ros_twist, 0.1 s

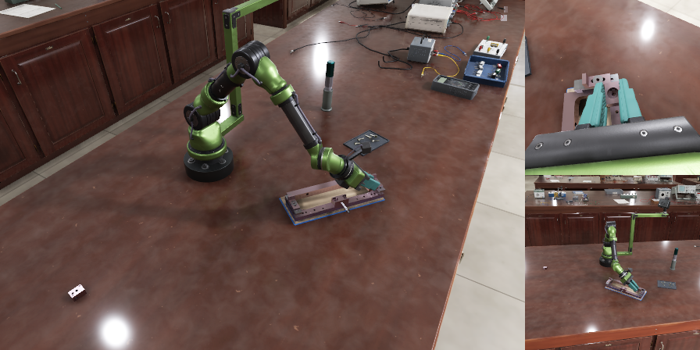R 530 113 838, 49 62 -61, 79 -61 2, 21. Camera 727 -774 1572, -42 65 -63, 85 53 -2

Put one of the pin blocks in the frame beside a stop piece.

twist: {linear: {x: -0.002, y: 0.004, z: -0.047}, angular: {x: 0.00, y: 0.00, z: 0.00}}
gripper: {position: 0.000}
